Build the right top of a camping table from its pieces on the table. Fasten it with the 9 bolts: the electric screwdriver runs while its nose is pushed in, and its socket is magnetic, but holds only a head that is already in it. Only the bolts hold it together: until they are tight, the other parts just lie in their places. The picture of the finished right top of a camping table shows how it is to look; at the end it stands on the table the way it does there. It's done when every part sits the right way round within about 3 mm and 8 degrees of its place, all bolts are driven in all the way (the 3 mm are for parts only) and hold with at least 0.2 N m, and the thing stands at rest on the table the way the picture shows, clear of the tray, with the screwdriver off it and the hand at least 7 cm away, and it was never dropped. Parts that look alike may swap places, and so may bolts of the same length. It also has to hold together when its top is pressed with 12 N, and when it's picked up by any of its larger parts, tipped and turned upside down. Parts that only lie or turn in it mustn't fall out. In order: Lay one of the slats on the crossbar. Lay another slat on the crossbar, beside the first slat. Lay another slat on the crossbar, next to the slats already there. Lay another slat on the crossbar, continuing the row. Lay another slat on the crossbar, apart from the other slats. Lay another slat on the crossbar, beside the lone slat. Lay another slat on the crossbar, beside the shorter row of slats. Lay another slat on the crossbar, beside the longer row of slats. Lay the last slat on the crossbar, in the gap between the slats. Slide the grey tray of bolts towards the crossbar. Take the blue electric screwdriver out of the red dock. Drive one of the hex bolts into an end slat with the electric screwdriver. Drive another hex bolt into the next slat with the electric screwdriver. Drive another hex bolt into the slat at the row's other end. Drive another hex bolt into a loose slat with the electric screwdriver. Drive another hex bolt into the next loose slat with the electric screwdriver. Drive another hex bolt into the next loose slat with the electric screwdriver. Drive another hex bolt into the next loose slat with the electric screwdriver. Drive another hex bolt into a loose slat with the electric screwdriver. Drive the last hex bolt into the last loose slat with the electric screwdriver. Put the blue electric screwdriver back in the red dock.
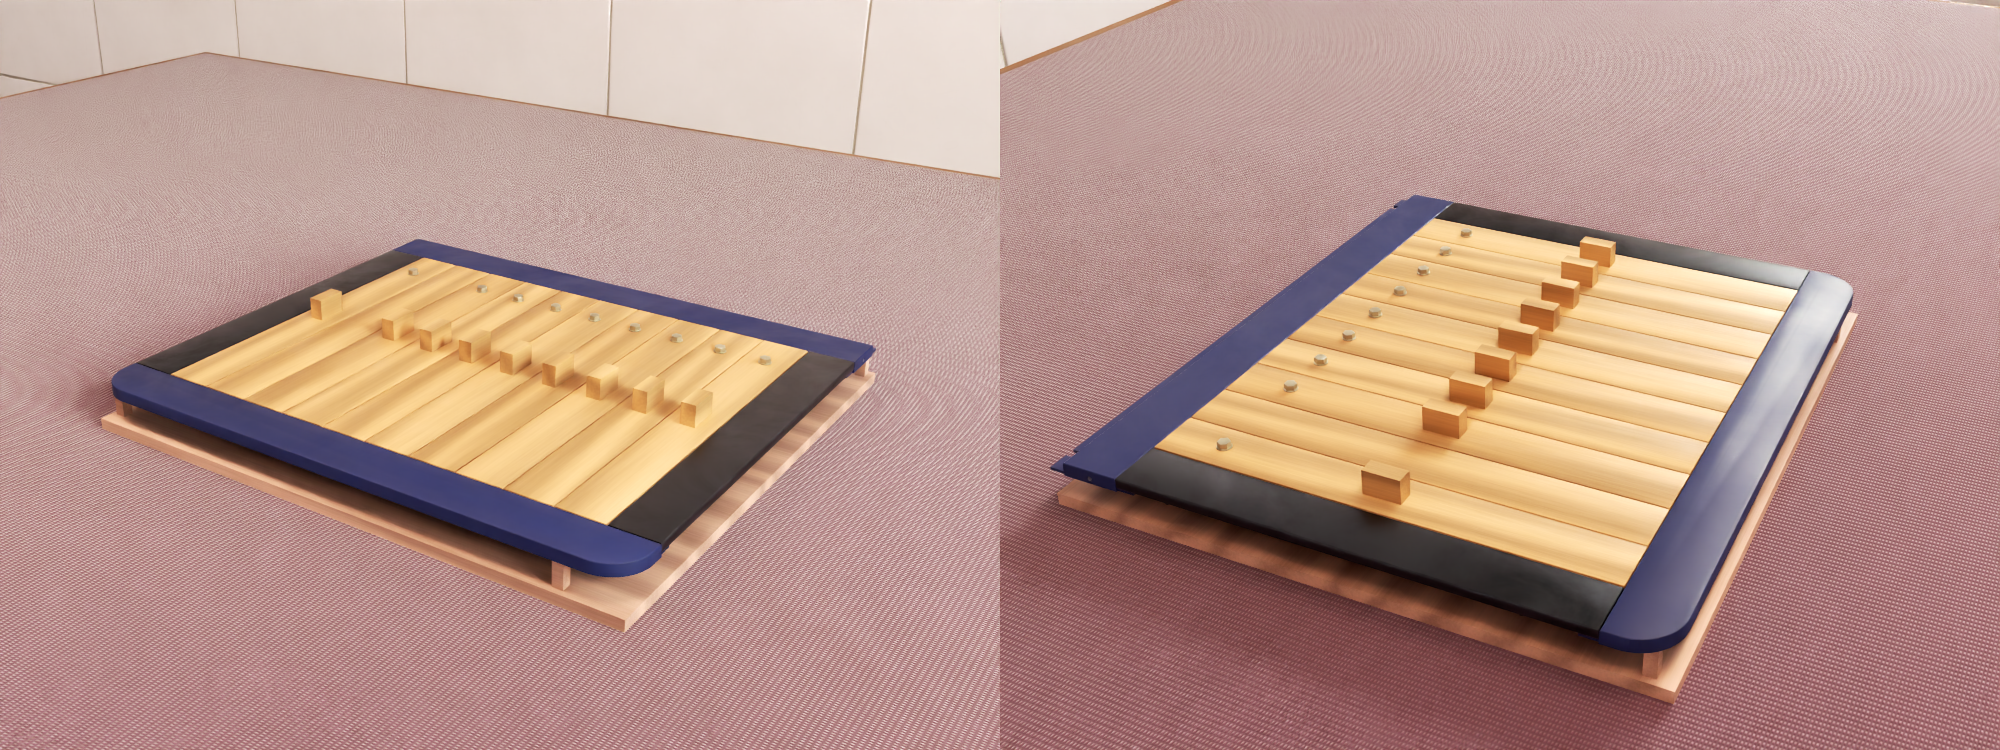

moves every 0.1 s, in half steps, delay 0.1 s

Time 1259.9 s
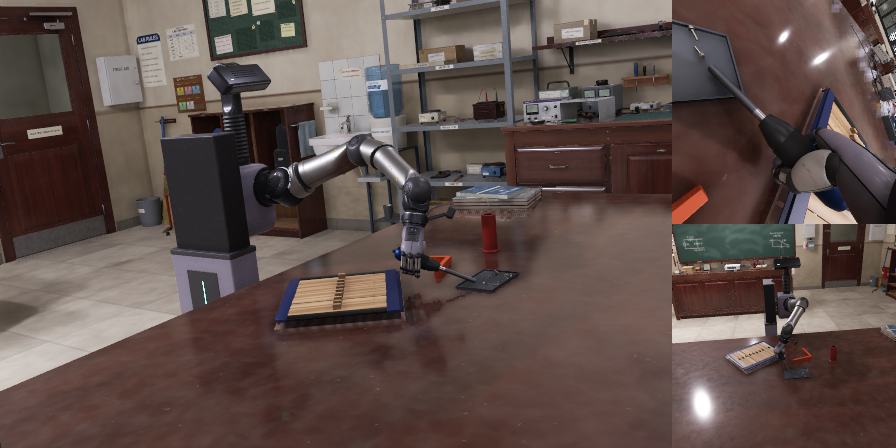C512 R538620672494595530472527408000t513540602i518549603m504536603r490540600e515551747

R511510498496502493500
R511514498496502493500
R509512499
R507510500
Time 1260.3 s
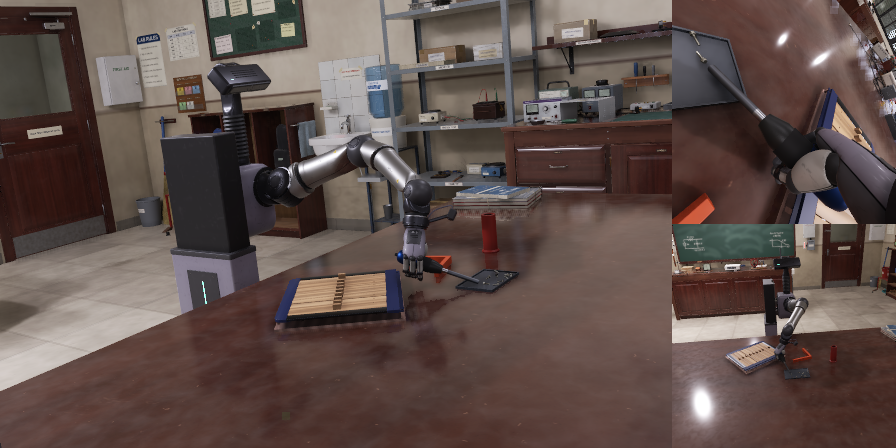C512 R539622672498596529472527408000t513540602i518549603m504536603r490540600e515551747

R504506500
hold
hold
R499496503
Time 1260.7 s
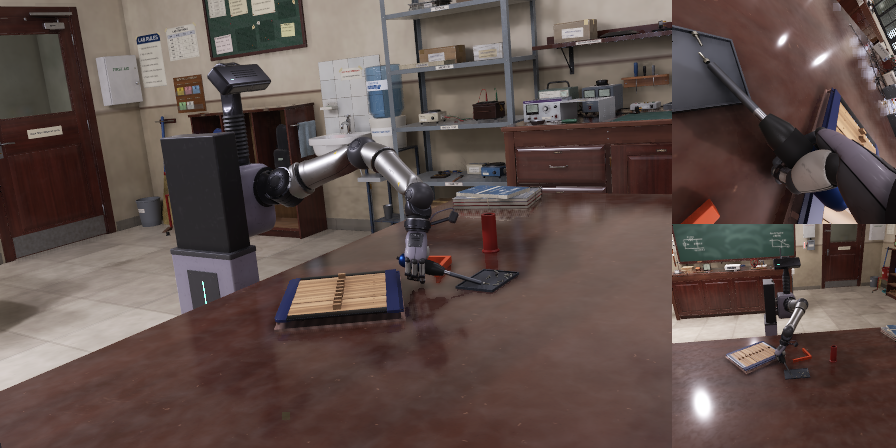C512 R540624671499596528472527408000t513540602i518549603m504536603r490540600e515553746

hold
hold
hold
hold
hold
Rm500499500
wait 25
Rt498508497
Ri500495498
hold
hold
Rt498509496
Rm501499499
Ri499496499
Rm500498499
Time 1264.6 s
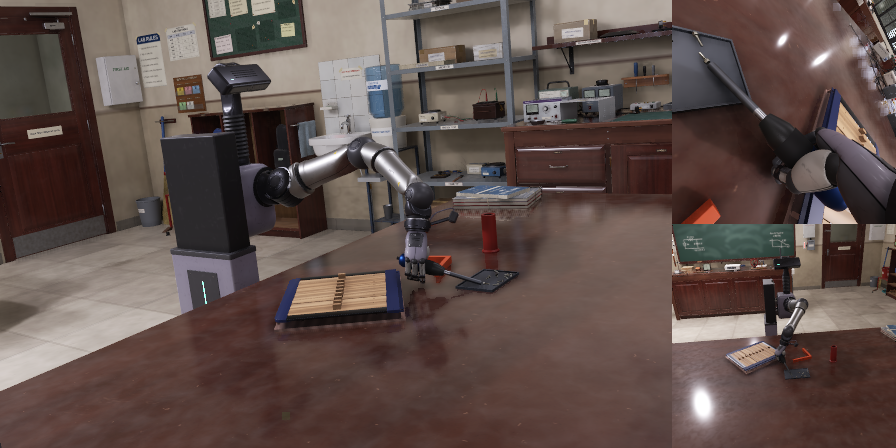C512 R540624672499596528472527408000t513540602i518548602m504537603r490540600e515553746

Rm500496498
Ri500495499
Ri500494498m500499499
R499494503
R501490502500500504500
